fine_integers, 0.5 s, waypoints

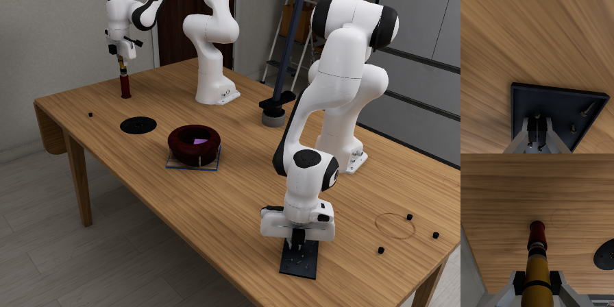R 363 -622 175, 1 0 -100, -1 100 0, 29. L 507 569 16, 4 4 -100, -69 73 0, 2. Camera 1236 1090 859, -57 -63 -53, -75 66 3
36262,-62228,17504,-80,31335,-21,2944,50684,56949,1568,-11433,28673,291,167

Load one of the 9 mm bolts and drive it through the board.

36273,-62281,20445,-80,31335,-29,0,50681,56955,1557,-11433,28668,296,33
